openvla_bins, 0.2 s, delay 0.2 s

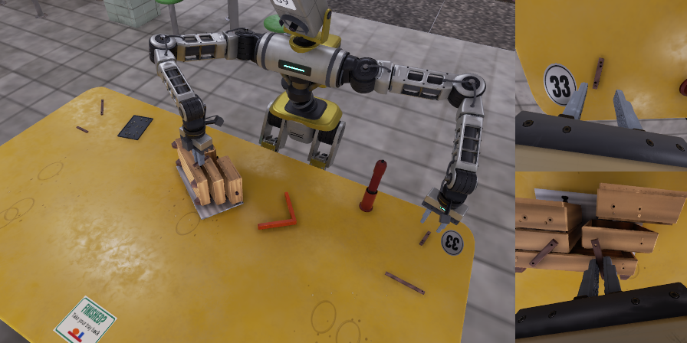R -195 -38 1184, -1 69 73, 70 52 -48, 10. L 555 167 1125, -3 67 75, -74 -52 44, 42. Base. Camera 1008, 0 -68 -73

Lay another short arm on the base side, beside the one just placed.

128 128 128 128 128 128 0 129 129 129 128 128 127 98 128 128 128
